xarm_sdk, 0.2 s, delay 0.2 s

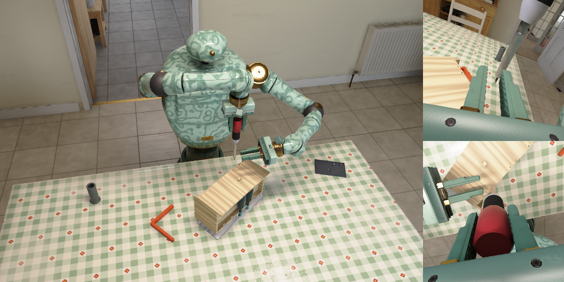R 458 56 428, 1 0 -100, 1 -100 0, 36. L 471 92 291, 0 -99 -11, -99 -1 15, 17. Base. Camera 1487 -243 1318, -73 14 -67, 18 98 1
right.set_servo_cartesian([458.5, 56.4, 428.0, 180.0, -0.5, 0.5])
right.set_gripper_position(275)
left.set_servo_cartesian([470.9, 91.6, 291.2, 125.4, -79.5, -35.2])
left.set_gripper_position(130)
base.move(0.0, 0.0, 0.0)

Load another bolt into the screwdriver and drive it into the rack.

right.set_servo_cartesian([421.9, 73.0, 368.8, 180.0, -0.3, 0.5])
right.set_gripper_position(0)
left.set_servo_cartesian([460.5, 158.8, 288.4, 113.0, -44.0, -16.5])
left.set_gripper_position(153)
base.move(0.0, 0.2, 0.0)
